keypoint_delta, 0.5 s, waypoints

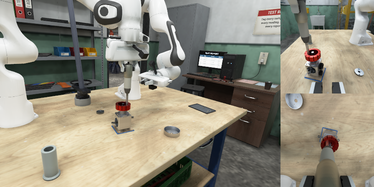R -46 98 702, 0 100 0, -75 0 -66, 37. L 32 196 879, -74 16 -65, -66 0 75, 14. Camera 389, 1 28 96, 100 -5 0

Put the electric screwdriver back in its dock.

R499496500472499476528499525 L495496491502512501501507501
